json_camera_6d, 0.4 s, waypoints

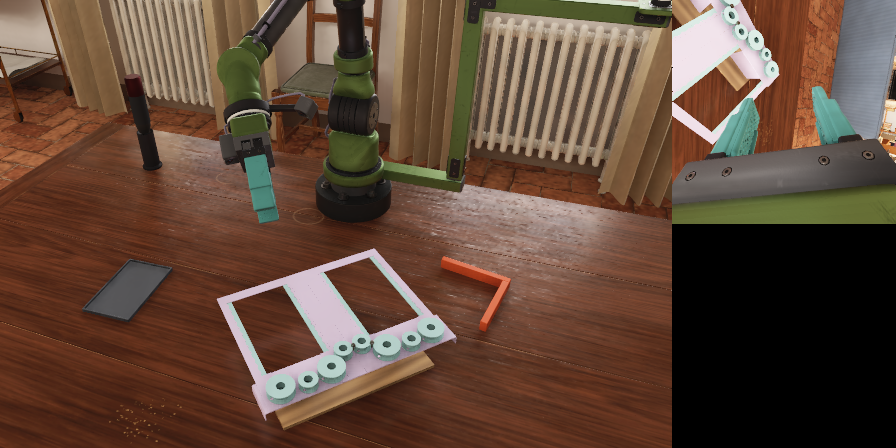R -99 -23 807, 21 95 -22, 3 -23 -97, 61. Camera 1478, -1 -81 -58
{"arm": {"position": [-0.099, -0.023, 0.807], "rotation": [0.978, -0.196, 0.077, 0.030, -0.229, -0.973], "gripper": 0.061}}

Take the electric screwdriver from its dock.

{"arm": {"position": [-0.179, -0.060, 0.860], "rotation": [0.918, 0.138, 0.371, 0.383, -0.077, -0.921], "gripper": 0.062}}
